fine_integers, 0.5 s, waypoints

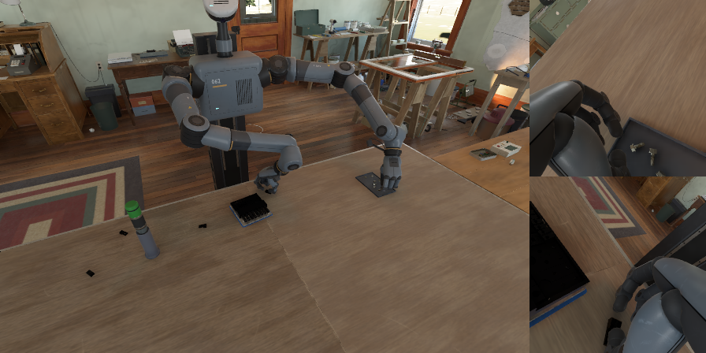R 397 35 6, 0 0 -100, -87 -49 0, 8, tips 17 29 108, 25 64 109, 6 44 75, -13 40 67. L 594 480 24, 0 -1 -100, -87 49 0, 5, tips 17 -31 108, 25 -61 109, 6 -44 75, -13 -40 67. Base. Camera 1181 -288 722, -74 30 -60, 38 92 -2
39692,3525,625,27051,-15895,41,822,1749,2890,10771,2547,6353,10876,560,4371,7487,-1311,4032,6672,59450,48046,2387,15810,-27106,72,472,1710,-3145,10761,2525,-6130,10904,560,-4404,7489,-1312,-4045,6675,0,0,0

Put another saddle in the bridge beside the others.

39612,3558,182,27056,-15900,45,822,1755,2913,10708,2536,6416,10890,560,4373,7499,-1315,4031,6683,59465,48044,2393,15812,-27108,70,438,1720,-3152,10762,2500,-6082,10921,560,-4406,7500,-1320,-4044,6686,13,0,3
